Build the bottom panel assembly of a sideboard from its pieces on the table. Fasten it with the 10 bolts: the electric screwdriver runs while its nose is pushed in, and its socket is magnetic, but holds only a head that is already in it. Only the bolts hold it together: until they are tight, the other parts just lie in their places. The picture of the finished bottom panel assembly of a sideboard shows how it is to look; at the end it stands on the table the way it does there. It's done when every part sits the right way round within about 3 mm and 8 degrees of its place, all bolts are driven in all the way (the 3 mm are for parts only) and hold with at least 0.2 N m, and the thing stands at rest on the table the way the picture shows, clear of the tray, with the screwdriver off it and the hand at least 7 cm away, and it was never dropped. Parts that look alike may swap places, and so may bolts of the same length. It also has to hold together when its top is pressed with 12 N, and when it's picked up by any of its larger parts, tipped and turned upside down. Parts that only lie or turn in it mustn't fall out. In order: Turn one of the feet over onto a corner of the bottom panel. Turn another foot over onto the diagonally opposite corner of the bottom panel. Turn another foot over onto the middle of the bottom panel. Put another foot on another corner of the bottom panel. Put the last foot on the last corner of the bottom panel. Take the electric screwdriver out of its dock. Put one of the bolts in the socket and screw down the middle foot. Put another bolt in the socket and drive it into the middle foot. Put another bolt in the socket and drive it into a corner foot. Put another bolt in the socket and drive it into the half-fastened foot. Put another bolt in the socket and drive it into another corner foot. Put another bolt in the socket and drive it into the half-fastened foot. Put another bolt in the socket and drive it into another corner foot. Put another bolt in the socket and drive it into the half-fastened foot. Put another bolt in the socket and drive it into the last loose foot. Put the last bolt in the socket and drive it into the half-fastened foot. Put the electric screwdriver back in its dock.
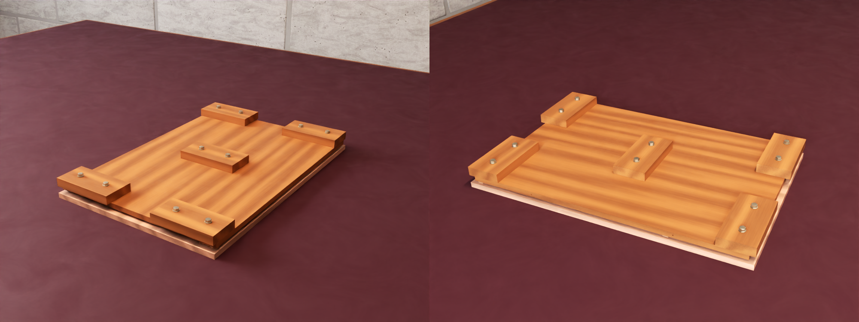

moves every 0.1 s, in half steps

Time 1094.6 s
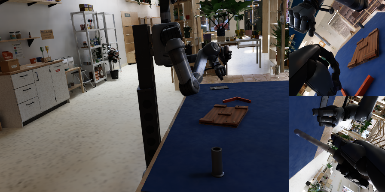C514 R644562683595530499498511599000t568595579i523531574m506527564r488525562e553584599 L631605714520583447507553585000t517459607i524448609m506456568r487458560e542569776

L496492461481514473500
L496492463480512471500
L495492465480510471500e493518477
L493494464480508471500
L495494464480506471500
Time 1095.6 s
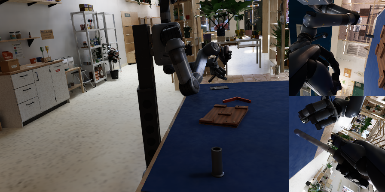C514 R644562683595530499498511599000t568595579i523531574m506527564r488525562e553584599 L631599694545539419553561559000t517459607i524448609m506456568r487458560e541580759

L499494464480506471500
L497496465480506471500
L496496467480506471500
L499494468484506474500
L501494476488504481500
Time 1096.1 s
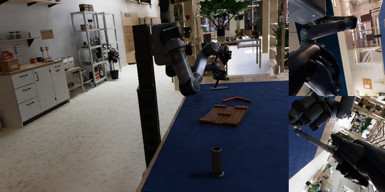C514 R644562683595530499498511599000t568595579i523531574m506527564r488525562e553584599 L630597685547512412572553545000t517459607i524448609m506456568r487458560e544584750

L501494485493504488500
L499496492495502493500
L499498496
hold
hold
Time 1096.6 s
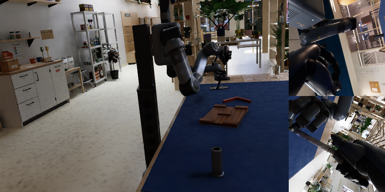C514 R644562683595530499498511599000t568595579i523531574m506527564r488525562e553584598 L631596683546505411575550542000t517459607i524448609m506456568r487458560e546584748

hold
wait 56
R500500500500498500500
R498498501500494500500
R497496503499486498500
R496496506500480496500
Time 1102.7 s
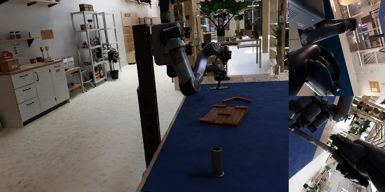C514 R643562683596529504493511599000t568595579i523531574m506527564r488525562e554583596 L631596683546505411575550542000t517459607i524448609m506456568r487458560e546584748

R494498507500476496500
R493498509500470496500
R491496510500468496500
R490494508500468496500
R491496505500470496500
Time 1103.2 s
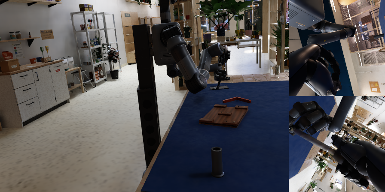C514 R641562687593524528468512594000t568595579i523531574m506527564r488525562e561575581 L631596683546505411575550542000t517459607i524448609m506456568r487458560e546584748

R495496504500474496500
R494498502499482498500
R494498502500490500500
hold
R498498501500498500500
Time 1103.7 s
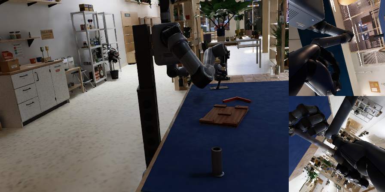C514 R640561688589522541456512589000t568595579i523531574m506527564r488525562e566567574 L631596683546505411575550542000t517459607i524448609m506456568r487458560e546584748

hold
hold
hold
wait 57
R497500499
R499504498501498502500
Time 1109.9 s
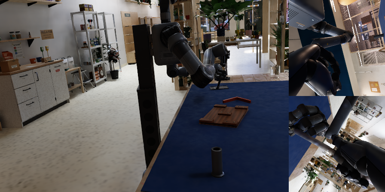C514 R640561688588521542455512589000t568595579i523531574m506527564r488525562e566567573 L631596683546505411575550542000t517459607i524448609m506456568r487458560e546584748

R500508500503496501500
R502508499
R501504497502498499500
R499502498
R497502499
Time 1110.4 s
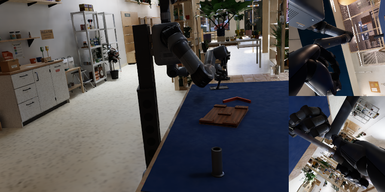C514 R640563687588520544453511588000t568595579i523531574m506527564r488525562e566566571 L631596683546505411575550542000t517459607i524448609m506456568r487458560e546584748

R497502499
R497502499499498503500
R497500503498490501500e515480488
R496498506498484501500
R495498504500486500500
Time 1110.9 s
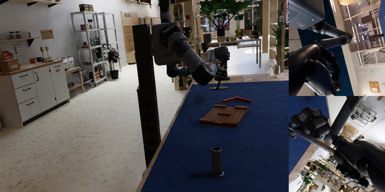C514 R639563688585521549448511585000t568595579i523531574m506527564r488525562e568562569 L630596683546505411575550542000t517459607i524448609m506456568r487458560e546584748

hold
R499500498499502503500 L500498500
R500500496499510503500
R504500494501518502500
R506500493503522501500
